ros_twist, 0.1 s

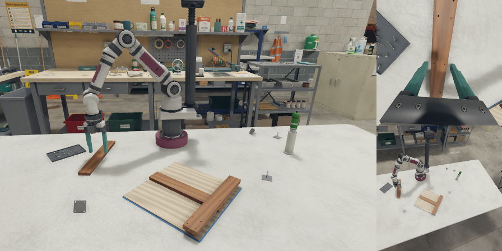R 133 -341 796, 0 0 -100, 17 99 0, 58. Camera 1093 -66 1278, -92 13 -36, 13 99 2

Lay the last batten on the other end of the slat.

twist: {linear: {x: 0.005, y: -0.007, z: -0.049}, angular: {x: 0.00, y: 0.00, z: 0.00}}
gripper: {position: 0.058}
